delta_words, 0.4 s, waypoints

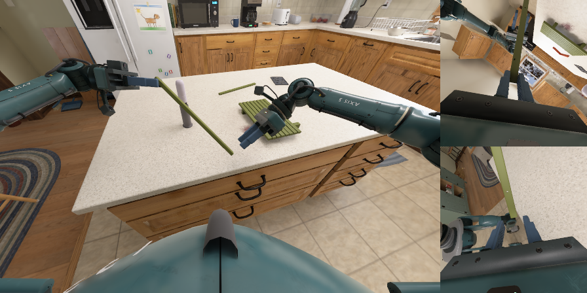R 74 317 339, -72 65 -26, 1 38 92, 40. L -176 159 405, 100 7 -3, 1 39 92, 17. Base. Head 0 45. Camera 434, 0 71 71, 100 0 0

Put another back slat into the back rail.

R left 25 down 21 near 9 tipaway 0 close 5 L right 0 tipaway 0 close 17 B500500500 E499500
